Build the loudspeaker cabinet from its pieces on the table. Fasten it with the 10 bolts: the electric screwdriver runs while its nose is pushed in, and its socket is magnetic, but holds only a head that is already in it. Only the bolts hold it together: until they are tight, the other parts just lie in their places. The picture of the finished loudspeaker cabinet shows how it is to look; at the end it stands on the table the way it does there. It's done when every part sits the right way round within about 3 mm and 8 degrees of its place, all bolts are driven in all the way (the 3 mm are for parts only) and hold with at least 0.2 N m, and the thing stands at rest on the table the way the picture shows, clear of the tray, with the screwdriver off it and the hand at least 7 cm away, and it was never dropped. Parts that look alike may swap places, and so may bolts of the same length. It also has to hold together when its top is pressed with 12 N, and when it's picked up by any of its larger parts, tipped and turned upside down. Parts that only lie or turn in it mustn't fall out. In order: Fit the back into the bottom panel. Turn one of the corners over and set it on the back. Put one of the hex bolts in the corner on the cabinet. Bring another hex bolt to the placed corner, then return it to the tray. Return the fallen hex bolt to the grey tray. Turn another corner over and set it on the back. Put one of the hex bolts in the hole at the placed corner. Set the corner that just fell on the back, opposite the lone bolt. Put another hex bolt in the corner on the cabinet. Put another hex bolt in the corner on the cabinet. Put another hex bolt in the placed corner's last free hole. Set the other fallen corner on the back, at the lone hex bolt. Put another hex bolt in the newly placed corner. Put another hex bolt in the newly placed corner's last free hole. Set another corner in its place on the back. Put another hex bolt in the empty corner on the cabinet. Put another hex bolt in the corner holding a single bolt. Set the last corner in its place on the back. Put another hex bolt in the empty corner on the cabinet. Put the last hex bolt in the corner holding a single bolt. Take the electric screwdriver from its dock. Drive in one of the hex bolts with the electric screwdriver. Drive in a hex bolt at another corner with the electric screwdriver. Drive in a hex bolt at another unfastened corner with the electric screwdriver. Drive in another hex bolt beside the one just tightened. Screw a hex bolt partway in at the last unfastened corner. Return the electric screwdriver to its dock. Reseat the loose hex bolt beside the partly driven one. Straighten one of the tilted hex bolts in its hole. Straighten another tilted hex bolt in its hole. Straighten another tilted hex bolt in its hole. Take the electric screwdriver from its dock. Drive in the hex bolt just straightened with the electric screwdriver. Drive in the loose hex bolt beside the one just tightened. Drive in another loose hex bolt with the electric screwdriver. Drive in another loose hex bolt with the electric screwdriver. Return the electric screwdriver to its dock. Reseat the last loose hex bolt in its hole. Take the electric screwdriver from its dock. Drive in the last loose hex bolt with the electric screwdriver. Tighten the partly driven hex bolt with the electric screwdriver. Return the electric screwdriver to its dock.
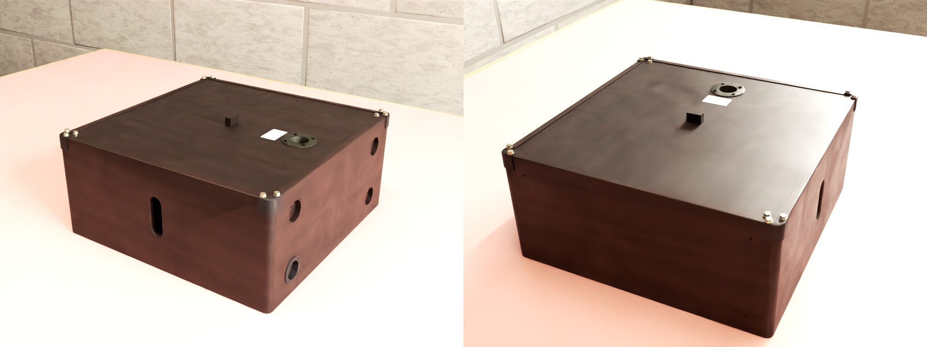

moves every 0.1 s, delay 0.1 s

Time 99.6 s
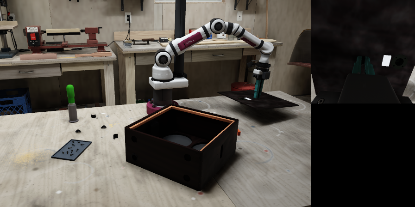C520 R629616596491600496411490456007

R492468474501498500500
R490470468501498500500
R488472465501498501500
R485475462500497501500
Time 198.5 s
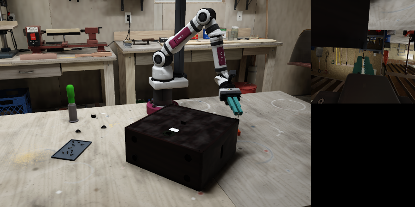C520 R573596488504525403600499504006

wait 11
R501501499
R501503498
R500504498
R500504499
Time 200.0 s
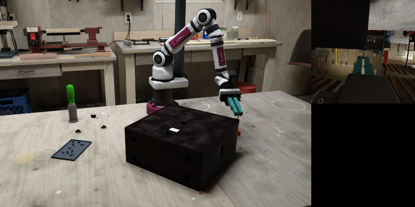C520 R573597488504525403600499504006

R501503500
R501502500
R500502500
R500502500
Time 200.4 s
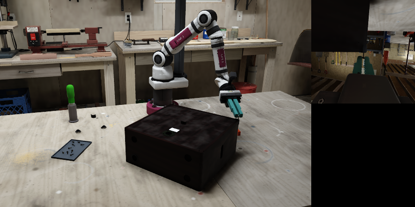C520 R574598487504525403600499504006

R500502500
hold
R500500500
hold
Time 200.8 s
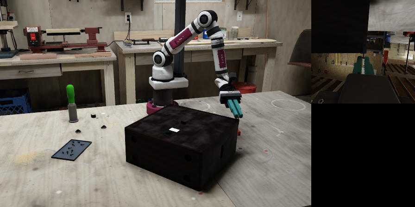C520 R574598487504525403600499504006

hold
hold
hold
hold
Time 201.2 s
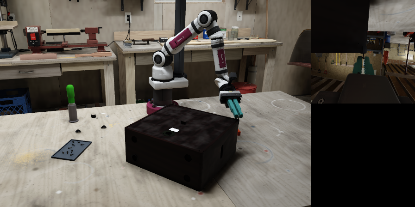C520 R574598487504525403600499504006

hold
R499500500
R499501501
hold
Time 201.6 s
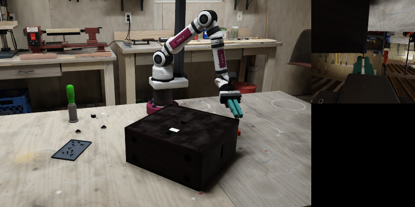C520 R573598487504525403600499504006

hold
R499501501
R498501501
hold
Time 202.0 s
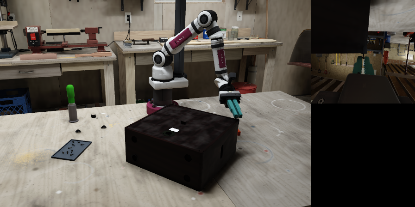C520 R573599488504525403600499504006

R499501500
R499502500
R499502500
R499503500
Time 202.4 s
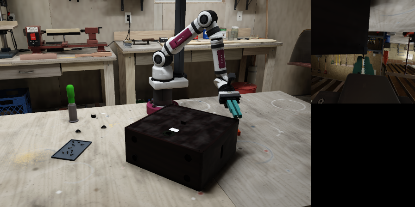C520 R573599488505525403600498504006

R499503500
R499503499
hold
hold
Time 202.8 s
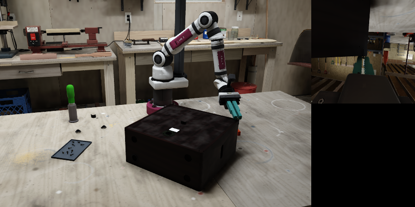C520 R573600488505525403600498504006

R499502499
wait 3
R499502499500500500514
hold
R499502499501500501505
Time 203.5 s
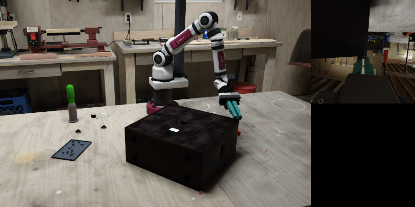C520 R573600488505524403600498505006

hold
R500500500500501500500
hold
hold
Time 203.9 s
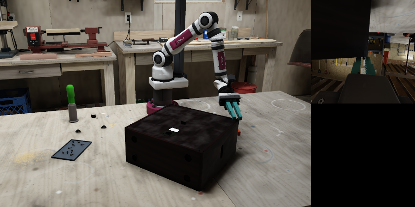C520 R573601487504525403600498504011

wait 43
R500498500
R500496502
R500492503
R499488503
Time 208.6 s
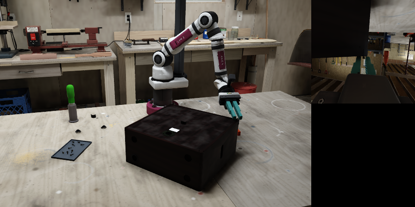C520 R573600488504525403600498504011

R495485502501501501500
R489484498502503501500
R478486492503507502505
R465490485505511504500
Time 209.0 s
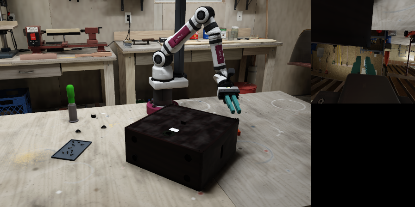C520 R570594488502527404600499502011

R454493481507514505504
R448494480508516505500
R446494483509516504500
R447493486510516503500
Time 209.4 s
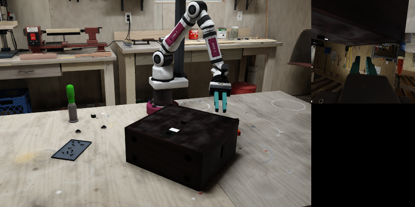C520 R552590481482535408598506483015

R447493490511516503504
R446495494511516502500
R445497496511516501506
R445499498512516500500
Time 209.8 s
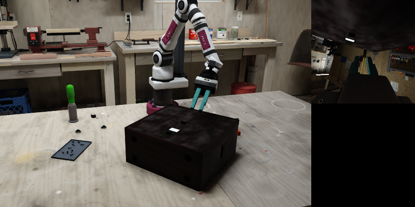C520 R529588476461548421592514463019

R446499501512515498500
R447499504512515497500
R447500506512515496503
R448501507512514495500
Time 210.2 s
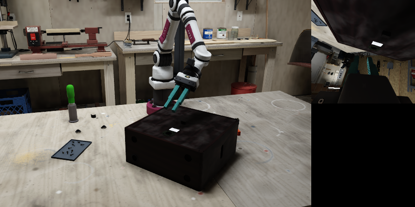C520 R506587476448562441583520447021

R449503509512514494500
R451505510511514493500
R452507511510514492500
R452507512509514491500
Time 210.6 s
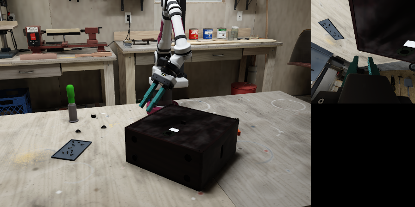C520 R484589480445576464573522435024

R451508513508514489500
R451510513507513488500
R452514514505513488500
R454518515504512488500
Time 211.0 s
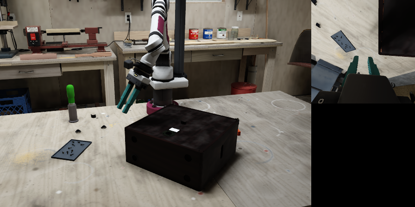C520 R463592485454587484562519424024

R455522516502512489500
R456526517501511490500
R458530519500510490500
R459534520498510491500
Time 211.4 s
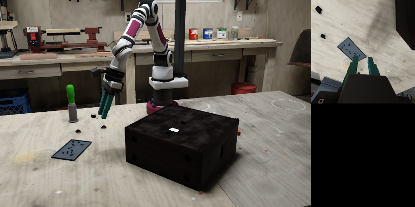C520 R444601492468595495551512415024

R461538519498509493500
R465542516498508494500
R470541513498506496500
R475539510497505497500
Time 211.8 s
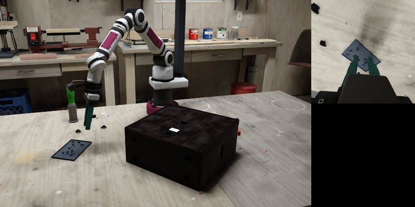C520 R427617499480598496540504409024

R482532507498504498500
R489524504499503499500
R495515502
R498506501
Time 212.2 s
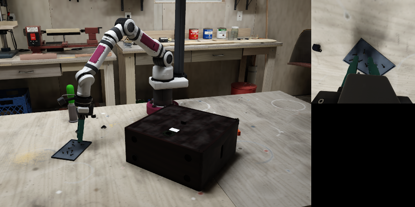C520 R419631502484599494535500406024

hold
hold
hold
hold
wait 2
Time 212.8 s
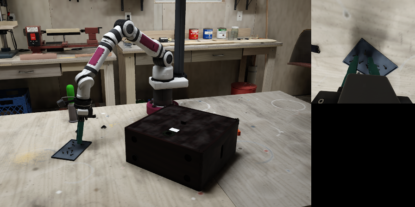C520 R419632502483598494535500406024

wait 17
R500501500500500500488
R500503499
R501504498
R502504498
R502505498
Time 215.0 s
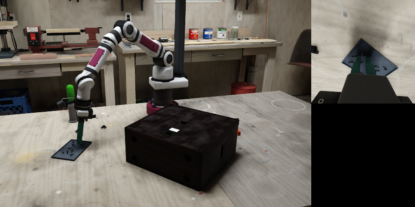C520 R419634502483598494535500406012

R501505498
R501505499
R501504500
R501504500
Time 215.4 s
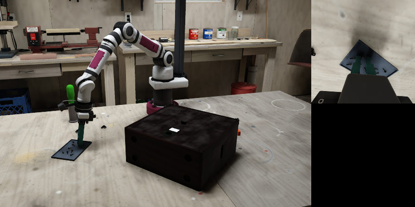C520 R419636501483598494534500406012

R501504499
R500500500
R500500500
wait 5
R501500499
R501499499
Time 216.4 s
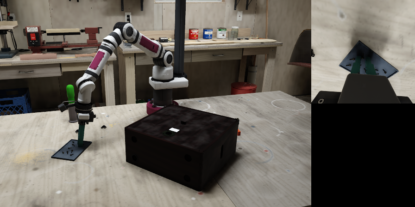C520 R420636501483598494535500406012

hold
R500499501
hold
hold
